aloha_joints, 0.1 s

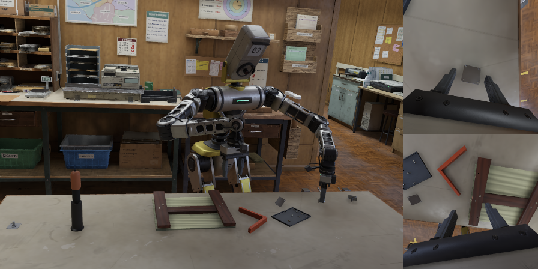R joints 63 55 -59 109 78 -102 49, 420 -257 944, 0 1 -100, 0 -100 -1, 65. L joints 63 34 -80 74 -110 79 -100, 510 208 788, 0 0 -100, -64 77 0, 66. Torso joints 417. Base. Camera 1575 -1142 1515, -81 51 -28, 51 85 6
[1.107, 0.601, -1.400, 1.298, -1.917, 1.376, -1.748, 0.60, 1.094, 0.960, -1.026, 1.904, 1.365, -1.785, 0.851, 0.59, 0.417, 0.000, 0.000, 0.000]

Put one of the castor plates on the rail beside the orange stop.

[1.101, 0.598, -1.402, 1.290, -1.921, 1.366, -1.751, 0.60, 1.093, 0.961, -1.026, 1.904, 1.365, -1.785, 0.851, 0.59, 0.417, 0.000, 0.000, 0.000]
